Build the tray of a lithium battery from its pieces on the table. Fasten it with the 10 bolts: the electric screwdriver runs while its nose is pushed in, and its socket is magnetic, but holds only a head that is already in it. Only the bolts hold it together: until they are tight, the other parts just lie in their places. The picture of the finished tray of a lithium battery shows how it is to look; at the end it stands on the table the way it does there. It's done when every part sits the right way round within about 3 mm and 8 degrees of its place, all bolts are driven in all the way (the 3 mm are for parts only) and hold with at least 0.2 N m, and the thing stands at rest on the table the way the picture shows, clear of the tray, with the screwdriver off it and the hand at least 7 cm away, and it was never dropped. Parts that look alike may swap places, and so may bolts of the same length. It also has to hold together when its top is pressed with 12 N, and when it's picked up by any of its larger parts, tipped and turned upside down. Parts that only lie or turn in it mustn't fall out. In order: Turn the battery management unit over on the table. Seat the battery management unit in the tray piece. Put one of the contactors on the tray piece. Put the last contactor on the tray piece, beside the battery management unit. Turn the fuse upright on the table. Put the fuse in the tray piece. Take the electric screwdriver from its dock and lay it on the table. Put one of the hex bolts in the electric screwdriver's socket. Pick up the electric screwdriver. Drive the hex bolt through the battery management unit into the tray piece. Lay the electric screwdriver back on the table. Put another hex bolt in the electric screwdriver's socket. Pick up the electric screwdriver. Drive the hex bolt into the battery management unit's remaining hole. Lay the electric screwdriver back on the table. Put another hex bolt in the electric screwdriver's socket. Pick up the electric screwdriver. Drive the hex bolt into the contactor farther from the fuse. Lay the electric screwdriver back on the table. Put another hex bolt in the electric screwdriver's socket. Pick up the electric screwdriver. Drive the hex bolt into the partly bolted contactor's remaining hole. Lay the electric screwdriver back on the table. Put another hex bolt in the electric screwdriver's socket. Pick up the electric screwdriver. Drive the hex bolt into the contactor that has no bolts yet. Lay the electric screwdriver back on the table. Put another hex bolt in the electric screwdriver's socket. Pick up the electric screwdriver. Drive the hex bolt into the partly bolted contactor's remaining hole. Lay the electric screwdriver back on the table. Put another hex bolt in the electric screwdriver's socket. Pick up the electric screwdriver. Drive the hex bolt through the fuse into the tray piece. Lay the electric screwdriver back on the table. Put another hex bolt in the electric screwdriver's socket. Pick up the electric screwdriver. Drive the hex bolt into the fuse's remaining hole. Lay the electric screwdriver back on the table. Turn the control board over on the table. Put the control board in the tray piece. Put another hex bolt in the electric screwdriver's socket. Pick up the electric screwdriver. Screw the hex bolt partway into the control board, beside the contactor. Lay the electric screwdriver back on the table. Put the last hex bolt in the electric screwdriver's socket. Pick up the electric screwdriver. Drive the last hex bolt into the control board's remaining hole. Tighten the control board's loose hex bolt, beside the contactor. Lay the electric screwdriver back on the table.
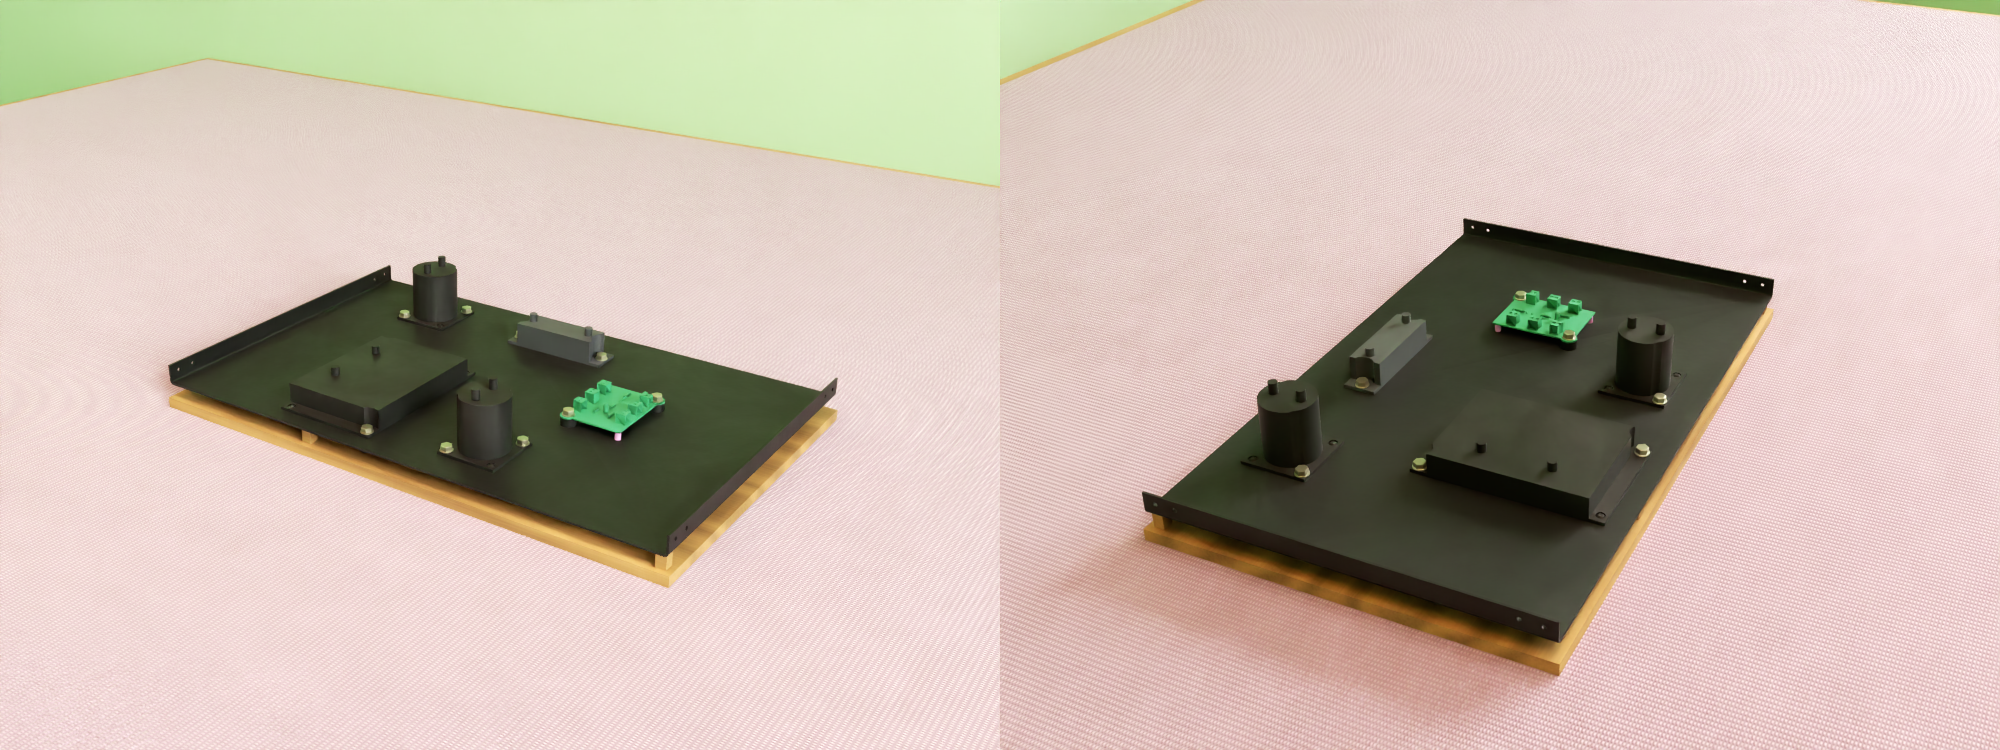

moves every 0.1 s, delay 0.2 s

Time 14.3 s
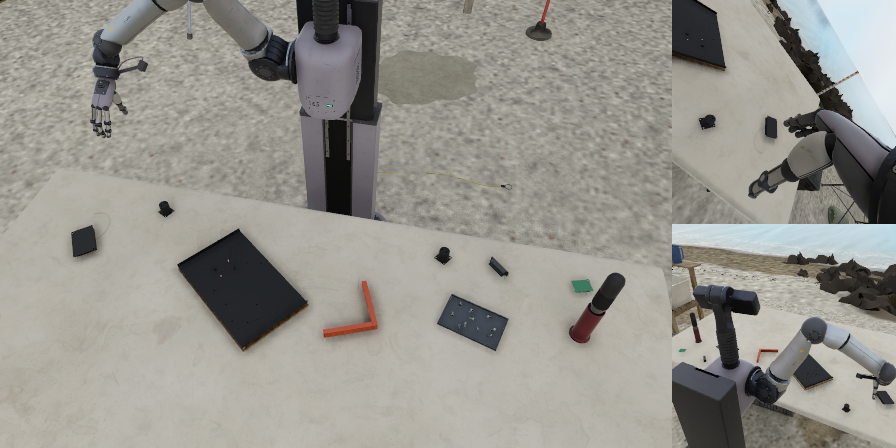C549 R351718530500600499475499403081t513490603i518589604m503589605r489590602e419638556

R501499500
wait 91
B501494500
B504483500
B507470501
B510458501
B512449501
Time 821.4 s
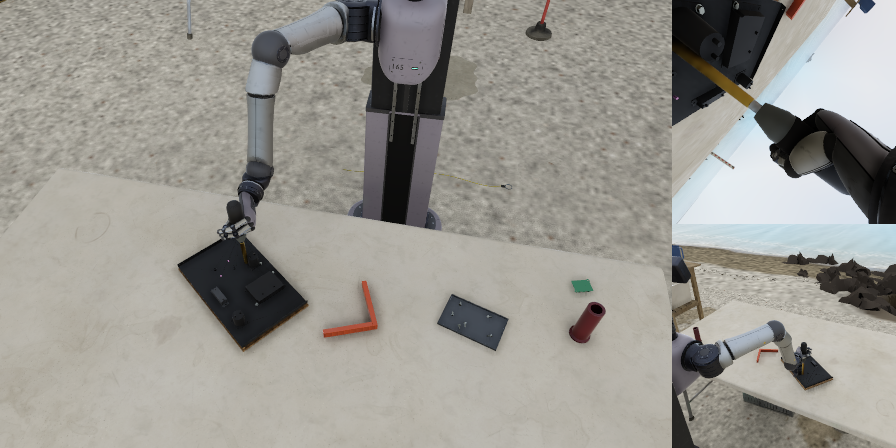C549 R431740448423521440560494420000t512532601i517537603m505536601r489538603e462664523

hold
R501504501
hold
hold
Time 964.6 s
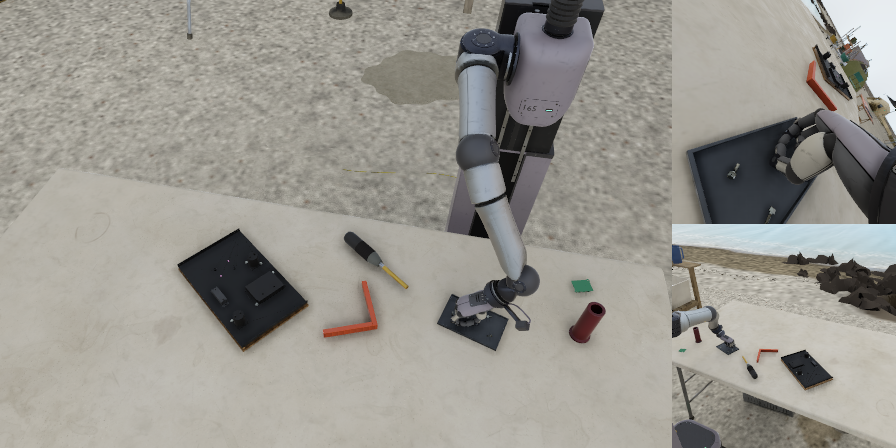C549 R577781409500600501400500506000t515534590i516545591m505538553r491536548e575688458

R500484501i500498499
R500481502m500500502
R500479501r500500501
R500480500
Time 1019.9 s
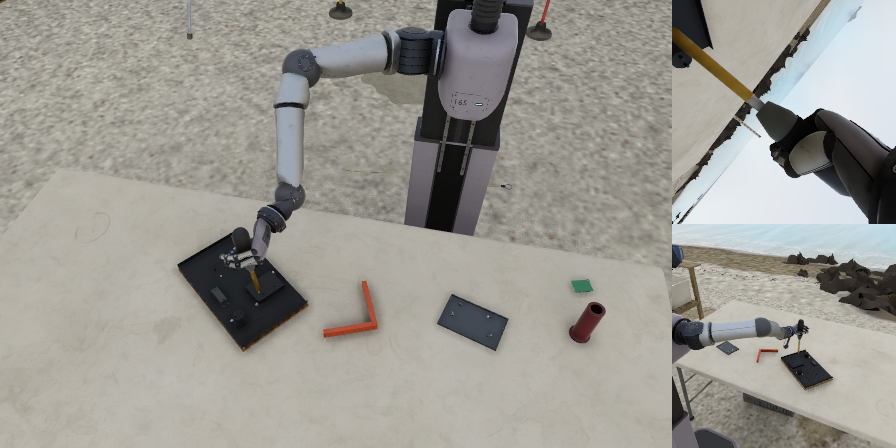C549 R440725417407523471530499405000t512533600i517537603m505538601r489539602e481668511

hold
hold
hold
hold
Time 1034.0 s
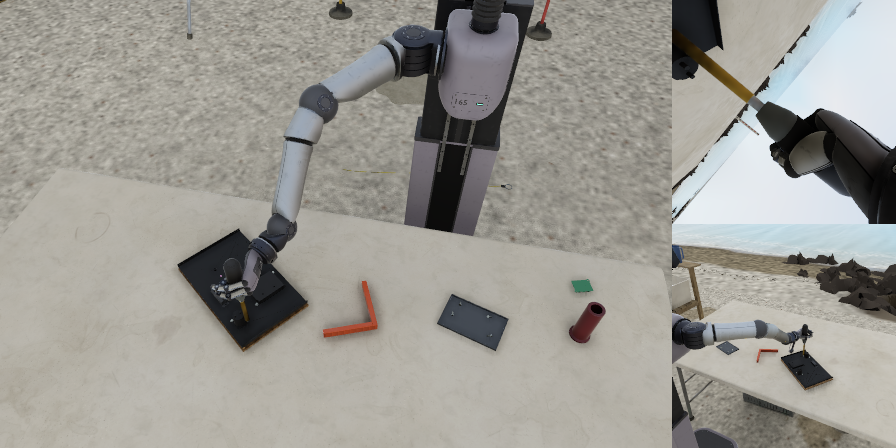C549 R434737406406520471529497404000t512533600i517537603m505538601r489539602e490681495

R501497501
hold
hold
hold
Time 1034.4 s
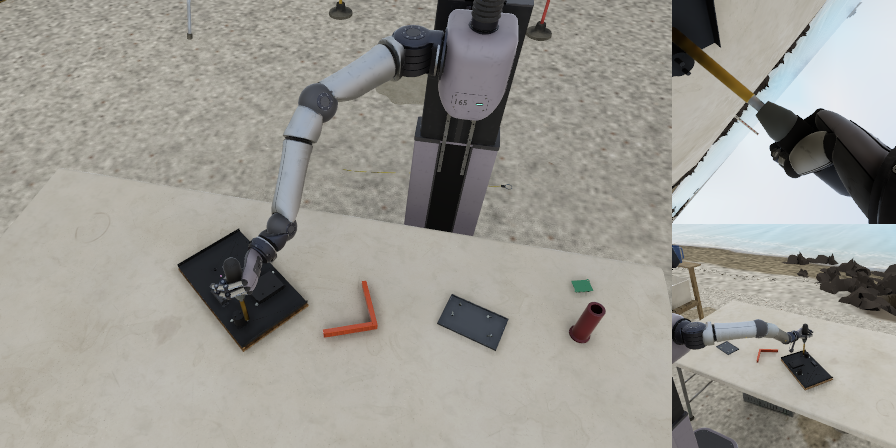C549 R434736406406519471529497404000t512533600i517537603m505538601r489539602e490681495

R501498501
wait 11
R502499501
R502500500
R502500500
R502500500
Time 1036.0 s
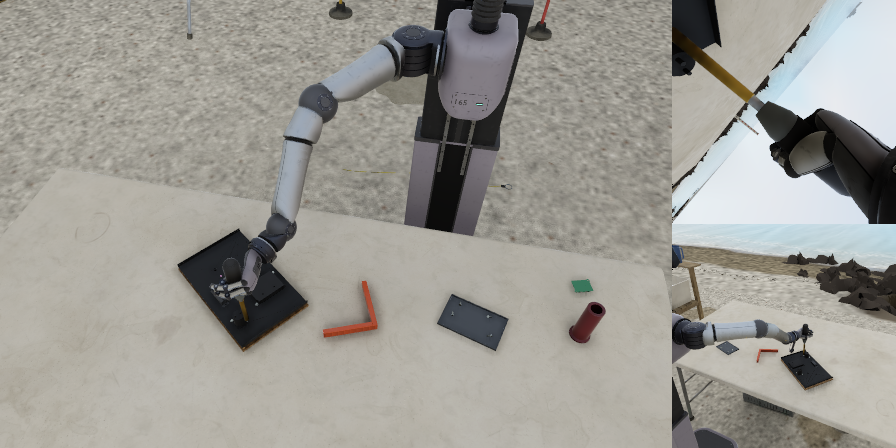C549 R434737406406519471529497404000t512533600i517537603m505538601r489539602e490681494

R501500501
R501501502
Rt506514495
hold
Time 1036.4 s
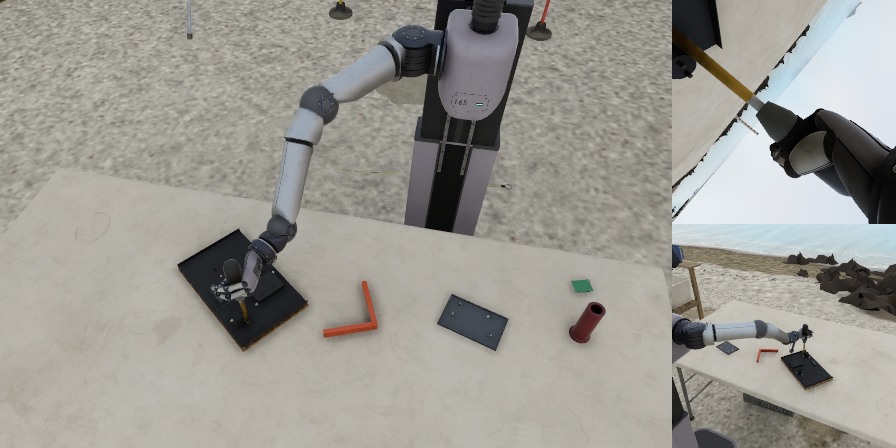C549 R434737406406519471529497404000t512533600i517537603m505538601r489539602e491682494

R501498500
hold
Rt505514495
R501498501
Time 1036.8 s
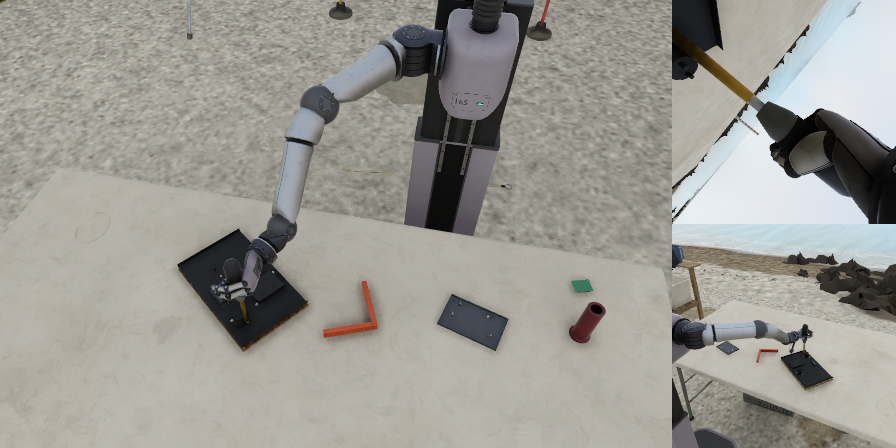C549 R434737406406520471529497404000t512533600i517537603m505538601r489539602e491682494

hold
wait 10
R502497501
R503496501
R503495502
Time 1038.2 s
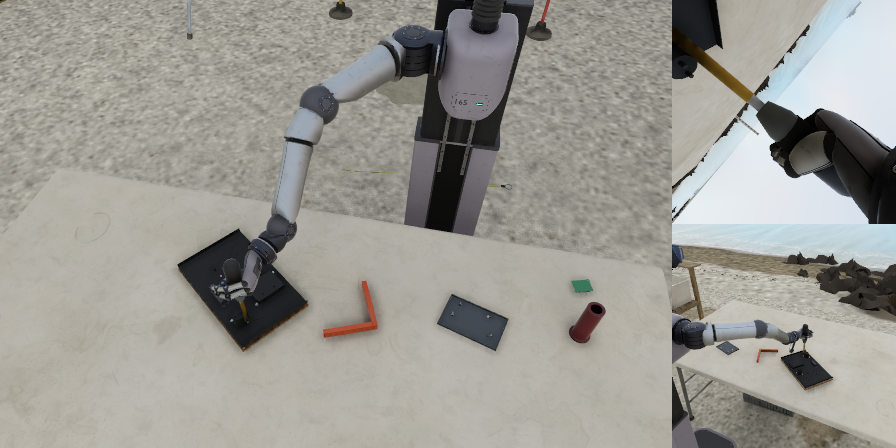C549 R434737406406520471529497404000t512533600i517537603m505538601r489539602e490681494

R502495502
R501497503
hold
hold
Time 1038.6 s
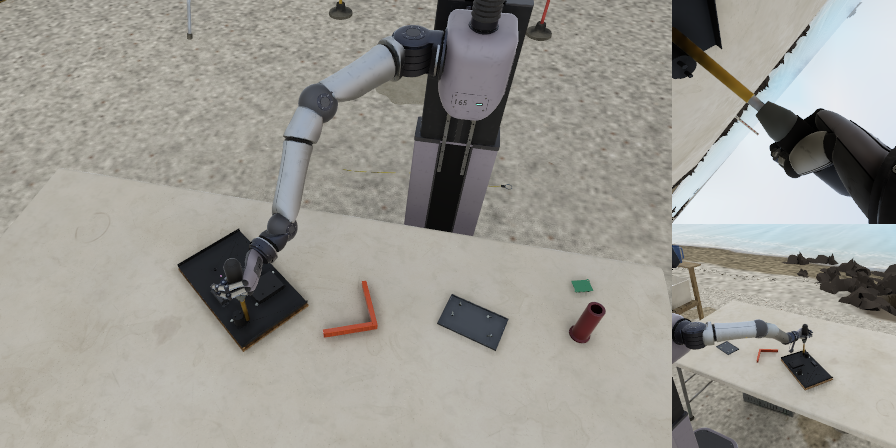C549 R434737407406519471529497404000t512533600i517537603m505538601r489539602e490681495

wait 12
R502497500
R502498500
R502498499
R501499500
R501499500
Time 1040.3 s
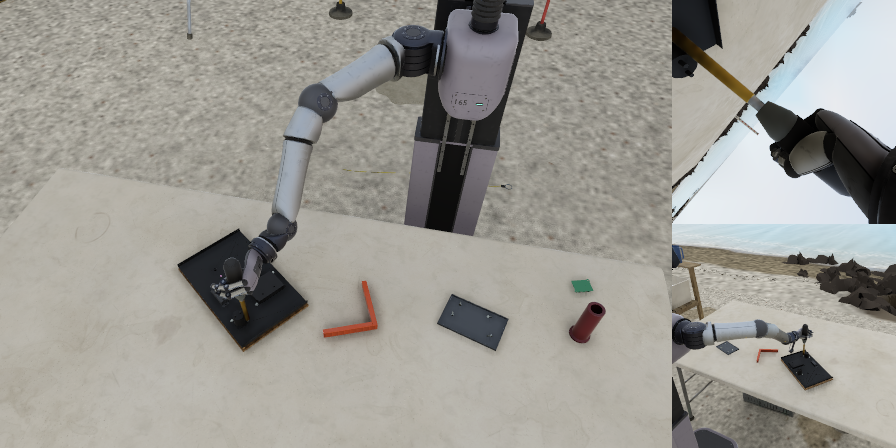C549 R434737406406519471529497404000t512533600i517537603m505538601r489539602e490681495

R501500501
hold
hold
hold
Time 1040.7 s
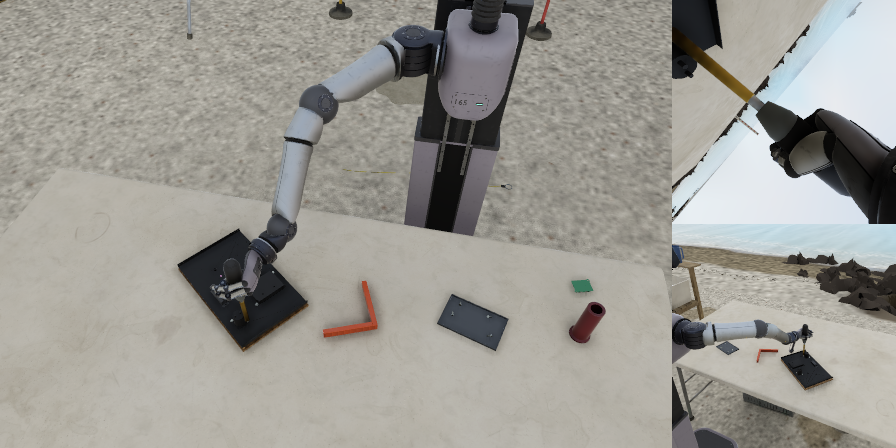C549 R434737406406519471529497404000t512533600i517537603m505538601r489539602e490681494

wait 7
R502499501
hold
hold
R501498501
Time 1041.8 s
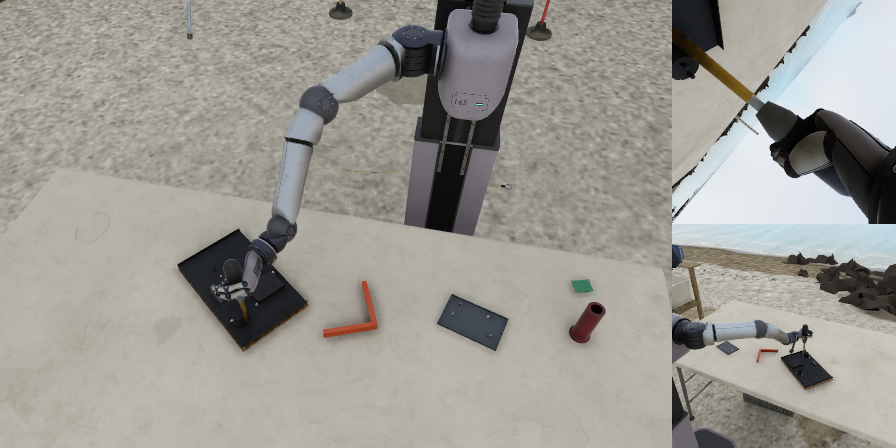C549 R434738406406519471529497404000t512533600i517537603m505538601r489539602e491682494

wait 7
R502499501
R502502501
R502504501
R501505501
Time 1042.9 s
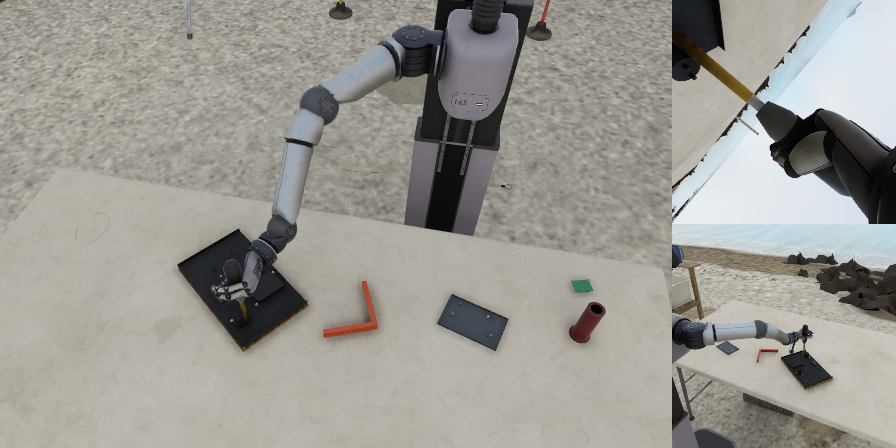C549 R434738406406519471529497404000t512533600i517537603m505538601r489539602e491682494

R501506501
hold
hold
hold
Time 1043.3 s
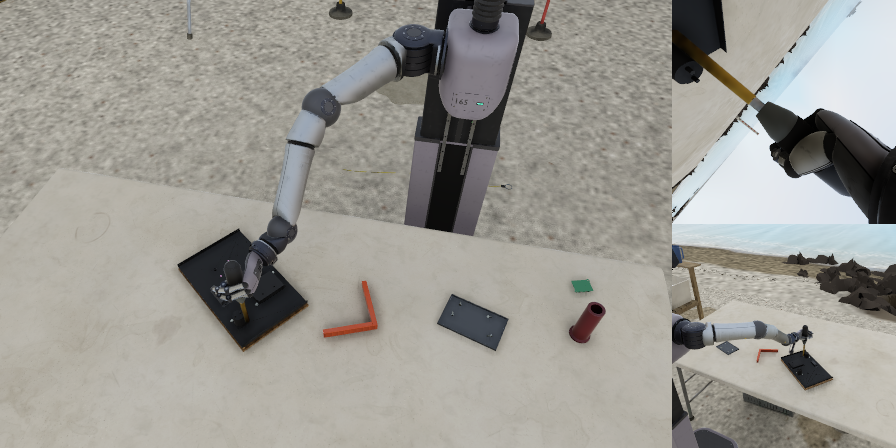C549 R434739406406519471529496404000t512533600i517537603m505538601r489539602e491683493

R502504501
hold
hold
hold
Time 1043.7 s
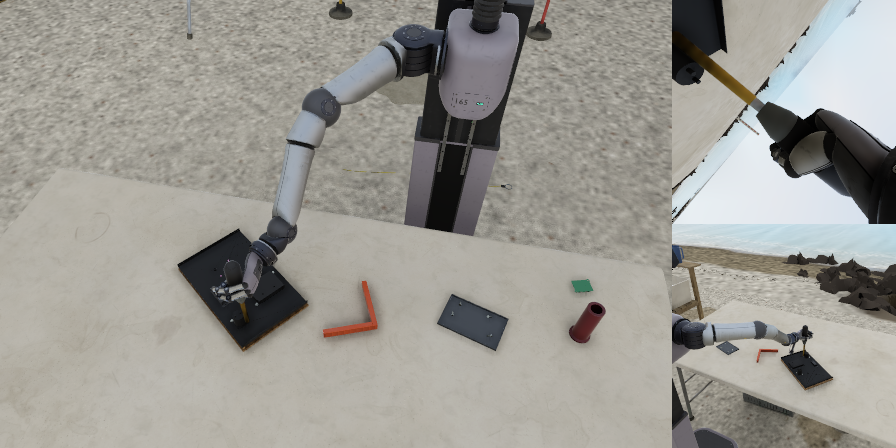C549 R434739406406520471529496404000t512533600i517537603m505538601r489539602e491683493

R501505500
hold
hold
hold
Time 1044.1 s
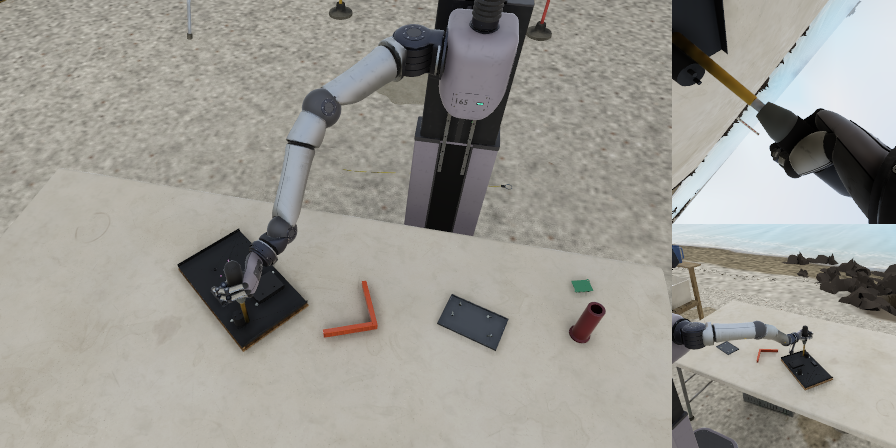C549 R434740406406520471529496404000t512533600i517537603m505538601r489539602e492684493

hold
R502504501
hold
hold
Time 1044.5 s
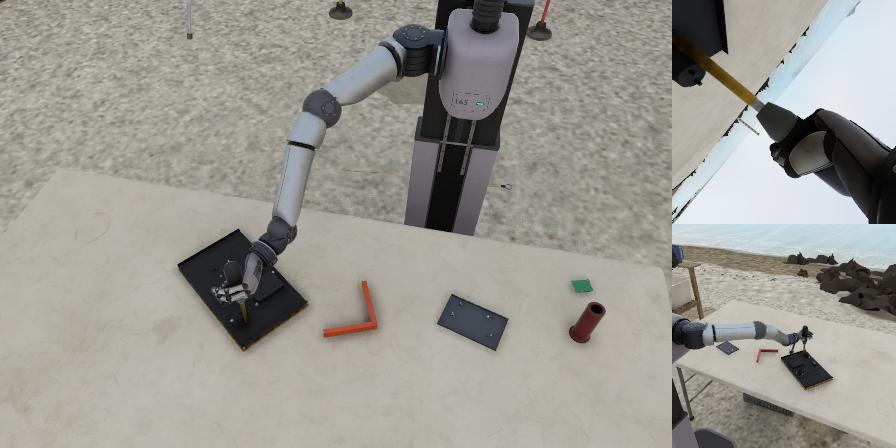C549 R434740406406520471529496404000t512533600i517537603m505538601r489539602e492684493

hold
R501504501
hold
hold
